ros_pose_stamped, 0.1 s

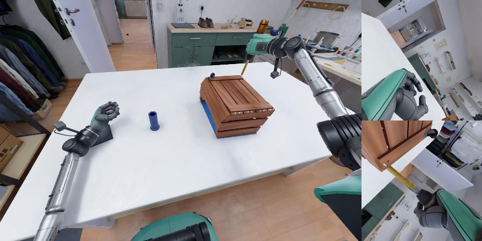R 748 -540 1062, 87 -49 -12, 47 87 -14, 0, tips 34 64 102, 20 39 66, 5 38 66, -10 34 62, -22 32 59. L 623 134 875, 25 -95 19, -97 -26 0, 1, tips 17 -35 107, 18 -59 108, 6 -44 74, -10 -40 66, -21 -39 60. Base. Head -14 37. Camera 163 -21 1243, 65 -19 -74, -23 -97 4
right_pose: {position: {x: 0.7478, y: -0.5400, z: 1.0623}, orientation: {x: 0.137, y: 0.736, z: -0.213, w: 0.628}}
right_gripper: {position: 0.0000}
right_thumb: {thumb_x: 0.0344, thumb_y: 0.0645, thumb_z: 0.1022}
right_index: {index_x: 0.0200, index_y: 0.0389, index_z: 0.0662}
right_middle: {middle_x: 0.0054, middle_y: 0.0375, middle_z: 0.0663}
right_ring: {ring_x: -0.0096, ring_y: 0.0339, ring_z: 0.0619}
right_little: {little_x: -0.0218, little_y: 0.0321, little_z: 0.0592}
left_pose: {position: {x: 0.6225, y: 0.1339, z: 0.8751}, orientation: {x: 0.505, y: -0.385, z: 0.612, w: 0.471}}
left_gripper: {position: 0.0013}
left_thumb: {thumb_x: 0.0174, thumb_y: -0.0352, thumb_z: 0.1066}
left_index: {index_x: 0.0183, index_y: -0.0592, index_z: 0.1082}
left_middle: {middle_x: 0.0064, middle_y: -0.0438, middle_z: 0.0743}
left_ring: {ring_x: -0.0098, ring_y: -0.0402, ring_z: 0.0660}
left_little: {little_x: -0.0210, little_y: -0.0389, little_z: 0.0597}
base: {forward: 0.0000, left: 0.0000, turn_left: 0.000}
head: {pan: -0.240, tilt: 0.652}

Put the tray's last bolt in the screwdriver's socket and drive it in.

right_pose: {position: {x: 0.7458, y: -0.5412, z: 1.0632}, orientation: {x: 0.138, y: 0.737, z: -0.212, w: 0.627}}
right_thumb: {thumb_x: 0.0341, thumb_y: 0.0649, thumb_z: 0.1022}
right_index: {index_x: 0.0209, index_y: 0.0466, index_z: 0.0566}
right_middle: {middle_x: 0.0047, middle_y: 0.0466, middle_z: 0.0584}
right_ring: {ring_x: -0.0109, ring_y: 0.0437, ring_z: 0.0547}
right_little: {little_x: -0.0218, little_y: 0.0391, little_z: 0.0482}
left_pose: {position: {x: 0.6223, y: 0.1341, z: 0.8752}, orientation: {x: 0.504, y: -0.385, z: 0.612, w: 0.471}}
left_gripper: {position: 0.0007}
left_thumb: {thumb_x: 0.0173, thumb_y: -0.0349, thumb_z: 0.1065}
left_index: {index_x: 0.0183, index_y: -0.0592, index_z: 0.1081}
left_middle: {middle_x: 0.0063, middle_y: -0.0439, middle_z: 0.0745}
left_ring: {ring_x: -0.0099, ring_y: -0.0403, ring_z: 0.0653}
left_little: {little_x: -0.0208, little_y: -0.0388, little_z: 0.0597}
base: {forward: 0.0000, left: 0.0001, turn_left: 0.000}
